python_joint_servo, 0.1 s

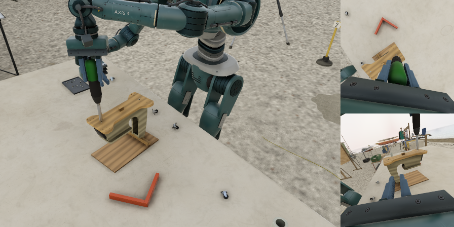R joints 25 27 -26 78 -65 74 -86, 477 -79 182, 0 99 -14, 100 0 1, 15. L joints 99 16 -88 53 87 -99 91, 610 155 356, 7 12 -99, 82 -58 -1, 34. Torso joints 450. Base. Camera 902 918 800, -49 -64 -60, -79 61 0
right.servo_j([0.441, 0.467, -0.452, 1.360, -1.143, 1.285, -1.499])
right.gripper.move(0.015)
left.servo_j([1.734, 0.279, -1.540, 0.930, 1.512, -1.735, 1.588])
left.gripper.move(0.034)
torso.move(0.450)
base.move(0.000, 0.000, 0.000)

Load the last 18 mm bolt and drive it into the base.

right.servo_j([0.443, 0.466, -0.453, 1.357, -1.143, 1.286, -1.499])
left.servo_j([1.724, 0.281, -1.543, 0.929, 1.509, -1.727, 1.587])
left.gripper.move(0.000)
